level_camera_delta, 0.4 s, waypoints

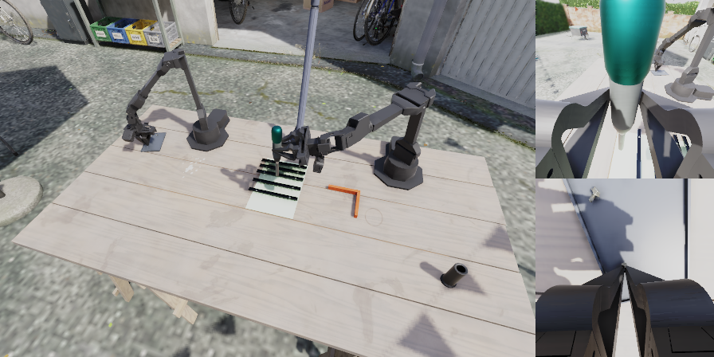R -642 906 1101, 0 100 0, 98 0 -19, 2. L 10 592 685, -95 26 16, 17 0 99, 29. Camera 1683, -2 73 68, 100 3 0

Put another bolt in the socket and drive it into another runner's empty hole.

R499481486497504500498 L500500500500500500490
